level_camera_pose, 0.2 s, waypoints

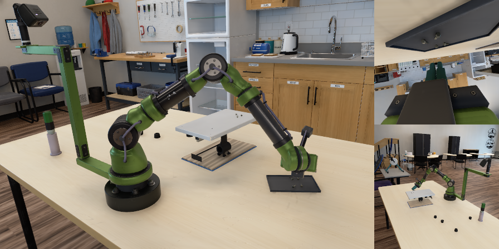R 345 440 847, 42 48 78, -89 2 46, 6. Camera 1258, -2 32 95, 100 6 0
R586610462542548578411502546006

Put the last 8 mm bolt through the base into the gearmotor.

R581603471536557574409506540005
